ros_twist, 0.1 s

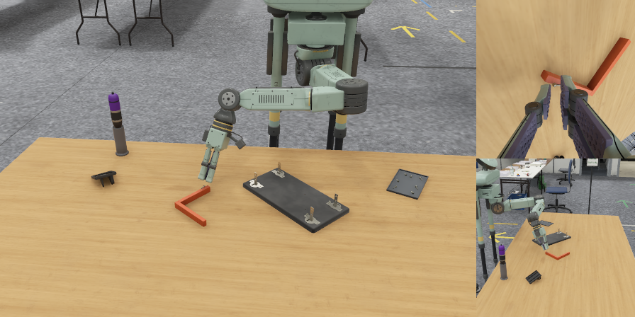R 682 -334 56, 41 -27 -87, 89 -10 45, 13. Base. Camera 1841 -113 788, -86 -9 -50, -10 99 -1

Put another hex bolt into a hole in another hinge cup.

twist: {linear: {x: -0.009, y: 0.004, z: 0.000}, angular: {x: 0.32, y: -0.76, z: -0.93}}
gripper: {position: 0.013}
cmd_vel: {linear: {x: 0.000, y: 0.000}, angular: {z: 0.00}}
